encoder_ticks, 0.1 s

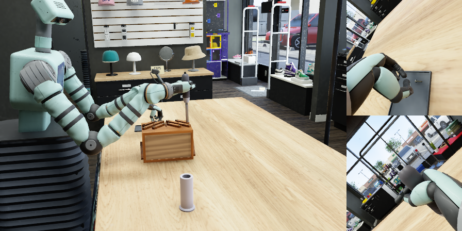R joints 38 13 5 104 43 -48 93, 649 -156 301, 54 84 4, 84 -54 -1, 0, tips 11 48 97, 17 24 96, 5 35 64. L joints 34 5 -13 98 22 -123 97, 543 179 33, 0 0 -100, -78 -63 0, 0, tips 14 -30 90, 15 -49 92, 5 -36 62. Torso joints 210. Base. Camera 354 -1507 543, 16 95 -27, 99 -17 -3
2477,2192,2106,3232,2536,1503,3101,0,11,48,97,17,24,96,5,35,64,2437,2108,1896,3159,2296,649,3151,0,14,-30,90,15,-49,92,5,-36,62,210,0,0,2048

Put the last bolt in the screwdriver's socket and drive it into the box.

2473,2192,2104,3226,2541,1518,3092,0,18,58,92,19,17,90,5,35,61,2438,2108,1896,3157,2296,649,3150,0,14,-30,91,15,-49,92,5,-37,63,210,0,0,2048
